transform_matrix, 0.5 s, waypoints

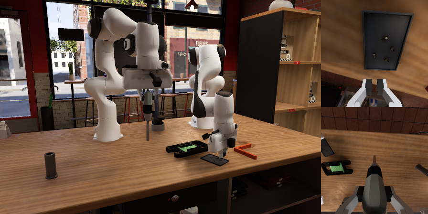R 598 -272 330, 0 -1 -100, 5 -100 1, 33. L 644 74 52, 3 1 -100, -40 92 0, 9. Camera 1410 -542 451, -91 36 -18, 37 93 0
right matrix: 0.999 0.051 0.003 0.598 0.051 -0.999 -0.015 -0.272 0.002 0.015 -1.000 0.330; gripper: 0.033
left matrix: -0.918 -0.395 0.031 0.644 -0.395 0.919 0.013 0.074 -0.034 0.000 -0.999 0.052; gripper: 0.009

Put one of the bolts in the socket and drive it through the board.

right matrix: 0.999 0.051 0.003 0.598 0.051 -0.999 -0.015 -0.272 0.002 0.015 -1.000 0.331; gripper: 0.000
left matrix: -0.911 -0.412 0.031 0.636 -0.411 0.911 0.014 0.070 -0.034 0.000 -0.999 0.046
